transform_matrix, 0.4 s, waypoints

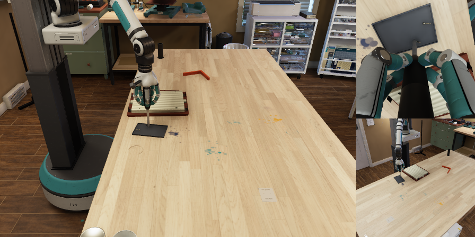R 516 -414 897, -1 0 -100, -18 98 0, 25, tips 0 -21 146, 19 -7 146, 12 16 146, -12 16 146, -21 -7 146. Base. Camera 685 -1567 1505, -2 86 -52, 100 3 0
matrix: -0.983 -0.184 -0.010 0.516 -0.184 0.983 0.000 -0.414 0.010 0.002 -1.000 0.897; gripper: 0.025; thumb: 0.000 -0.021 0.146; index: 0.019 -0.007 0.146; middle: 0.012 0.016 0.146; ring: -0.012 0.016 0.146; little: -0.021 -0.007 0.146
base: 0.000 0.000 0.000

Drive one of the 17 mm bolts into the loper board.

matrix: -0.998 -0.063 -0.011 0.518 -0.063 0.998 0.002 -0.416 0.011 0.002 -1.000 0.896; gripper: 0.010; thumb: 0.001 0.005 0.128; index: -0.011 0.003 0.125; middle: -0.012 -0.015 0.115; ring: 0.011 -0.017 0.114; little: 0.013 0.004 0.121
